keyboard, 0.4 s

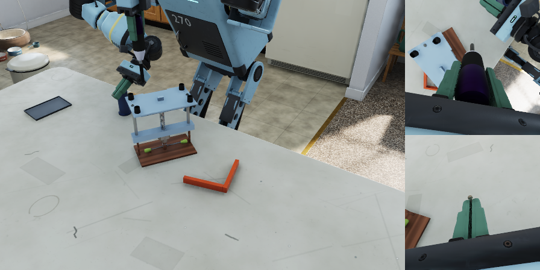R -300 642 1132, -56 54 -63, -74 0 67, 2. L -196 407 1080, -2 100 1, 34 0 94, 37. Base. Camera 762, -1 58 81, 100 1 0

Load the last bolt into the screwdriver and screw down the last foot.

R> d52 r13 s20 k10 q26 j5 x2 L> x36
